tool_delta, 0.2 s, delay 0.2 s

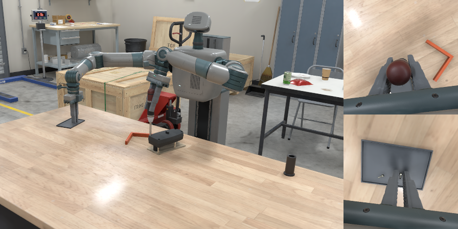R -538 714 2009, 0 100 0, 33 0 94, 11. L -88 513 1658, -27 95 -18, -56 0 83, 33. Camera 730, 1 31 95, 100 -3 0

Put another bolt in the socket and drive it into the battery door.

R491500501500497499500 L500500499500500500482
